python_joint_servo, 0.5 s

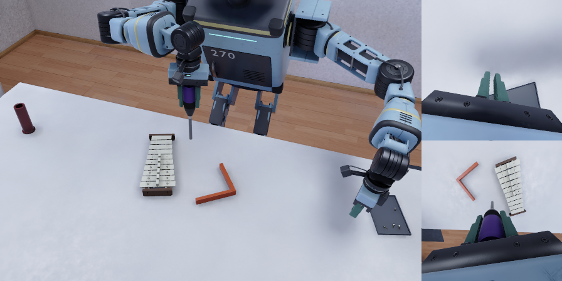R joints 132 17 -83 93 -80 99 -119, 495 -34 268, 5 0 -100, 27 -96 1, 37. L joints 116 60 -99 64 103 -78 78, 564 501 59, 0 -17 -99, -97 24 -4, 10. Torso joints 370. Base. Camera 1372 341 965, -70 -25 -67, -33 94 0
right.servo_j([2.310, 0.302, -1.448, 1.615, -1.395, 1.727, -2.078])
right.gripper.move(0.037)
left.servo_j([2.025, 1.051, -1.722, 1.124, 1.802, -1.361, 1.358])
left.gripper.move(0.010)
torso.move(0.370)
base.move(0.000, 0.000, 0.000)

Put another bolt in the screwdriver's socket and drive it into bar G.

right.servo_j([2.299, 0.303, -1.454, 1.617, -1.400, 1.721, -2.079])
right.gripper.move(0.001)
left.servo_j([1.983, 1.045, -1.734, 0.909, 1.692, -1.347, 1.140])
torso.move(0.375)
